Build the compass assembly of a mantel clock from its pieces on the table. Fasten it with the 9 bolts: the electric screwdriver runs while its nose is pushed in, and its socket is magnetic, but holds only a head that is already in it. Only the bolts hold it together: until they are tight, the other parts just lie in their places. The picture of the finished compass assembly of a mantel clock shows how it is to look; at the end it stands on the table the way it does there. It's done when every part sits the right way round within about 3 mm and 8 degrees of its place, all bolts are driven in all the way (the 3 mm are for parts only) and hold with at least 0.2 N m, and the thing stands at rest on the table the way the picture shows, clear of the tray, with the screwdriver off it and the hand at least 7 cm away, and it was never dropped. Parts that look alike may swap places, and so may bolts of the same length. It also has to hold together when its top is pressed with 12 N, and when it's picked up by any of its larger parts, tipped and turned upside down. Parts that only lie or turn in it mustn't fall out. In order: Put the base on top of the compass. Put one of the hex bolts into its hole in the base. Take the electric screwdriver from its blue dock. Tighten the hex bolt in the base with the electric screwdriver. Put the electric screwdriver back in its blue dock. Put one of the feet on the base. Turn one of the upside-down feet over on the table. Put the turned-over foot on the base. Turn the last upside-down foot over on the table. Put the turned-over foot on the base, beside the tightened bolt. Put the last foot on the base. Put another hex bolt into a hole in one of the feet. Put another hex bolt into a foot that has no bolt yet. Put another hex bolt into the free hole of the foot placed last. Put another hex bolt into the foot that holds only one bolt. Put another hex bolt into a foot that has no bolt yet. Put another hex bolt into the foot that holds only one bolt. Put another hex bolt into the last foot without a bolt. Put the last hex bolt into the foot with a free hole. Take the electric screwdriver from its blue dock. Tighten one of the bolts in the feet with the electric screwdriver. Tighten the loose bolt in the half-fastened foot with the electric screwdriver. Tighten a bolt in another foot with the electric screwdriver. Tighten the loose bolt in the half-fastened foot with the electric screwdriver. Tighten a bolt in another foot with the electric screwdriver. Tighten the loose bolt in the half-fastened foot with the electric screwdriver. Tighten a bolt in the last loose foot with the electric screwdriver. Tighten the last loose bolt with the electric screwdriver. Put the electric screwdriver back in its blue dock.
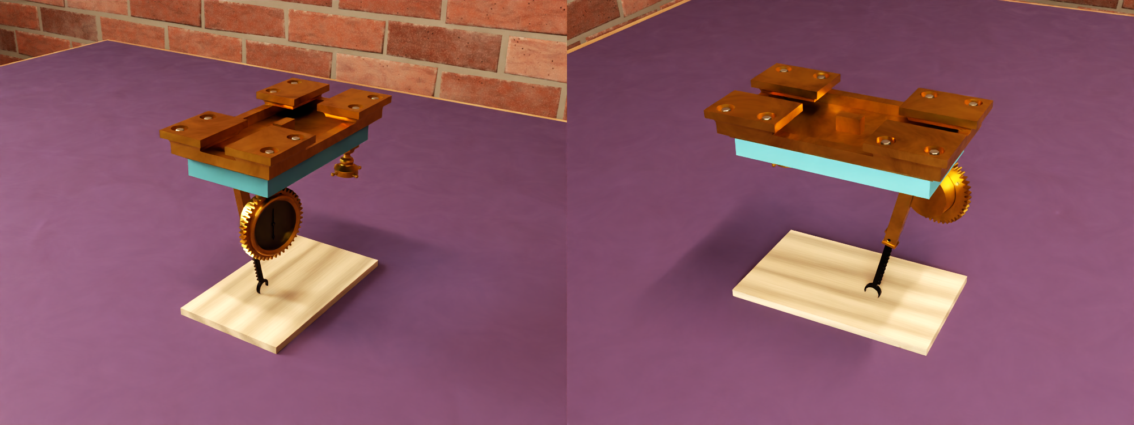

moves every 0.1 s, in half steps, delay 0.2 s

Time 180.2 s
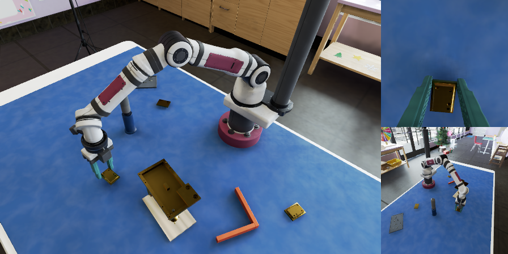C547 R433669362489599504560503580037

R570438546525498532500
R571440549527498533500
R569442548530498535500
R566446548532498539500
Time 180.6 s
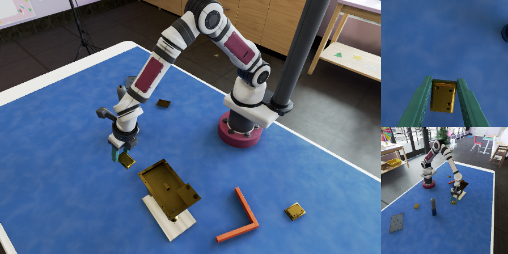C547 R448657371466592519558504581037

R559454546533498542500
R548464540532498543500
R538484533532498543500
R530506528532498543500
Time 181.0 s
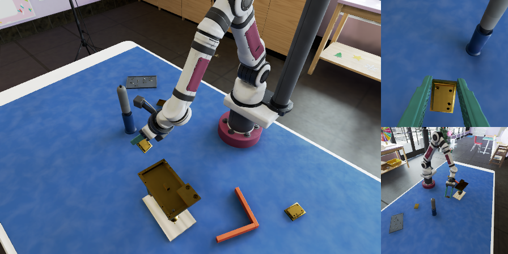C547 R461648380441572536555503583037

R521528520532498543500
R513548513531498545500
R509560508528496541500
R505566508524496534500
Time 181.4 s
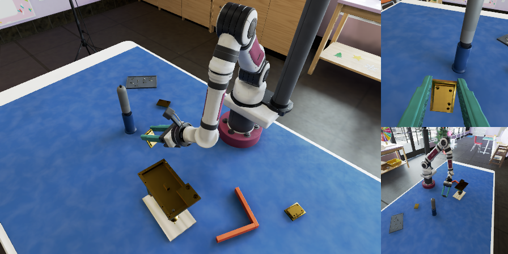C547 R465653385423540549554501584037

R502556508517496525500
R500540507511498516500
R501522506505498508500
hold
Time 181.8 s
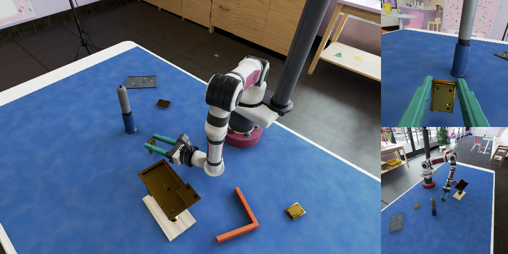C547 R466664387416516551552499586037

R500500500500500500500
hold
hold
hold
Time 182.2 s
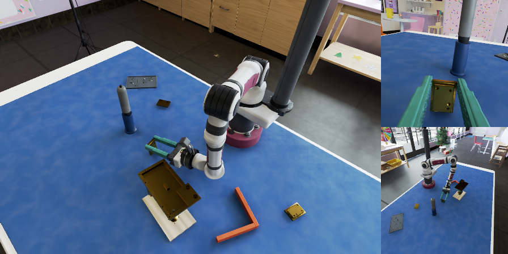C547 R466665387415515551552499586037

R500500500502500501509
R502502501
R502504501500500500500
R503506499
R503508499
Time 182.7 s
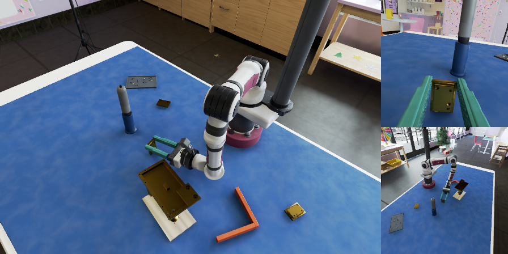C547 R466666387415515551552499586038

R500508500
R500506500
R504506498498502496500
R508506495496500491500
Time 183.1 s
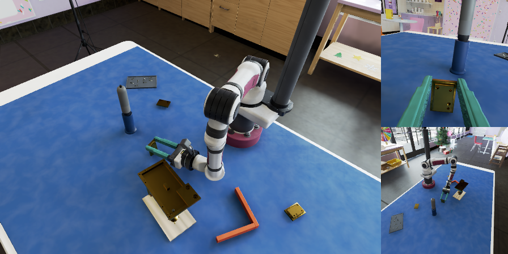C547 R466667387415514551552500586038

R513504491494500487500
R517502492492500486500
R518502490492500486500
R519504488492500486500
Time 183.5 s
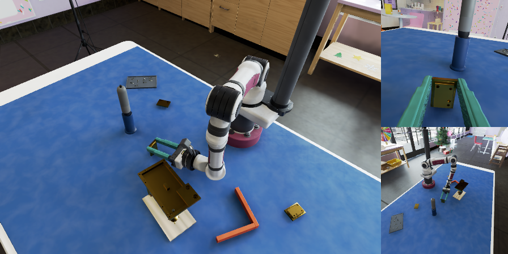C547 R468668386417521551552499585038

R521508489491500485500
R521510489489500484500
R519512488490500482500
R517514487490502482500
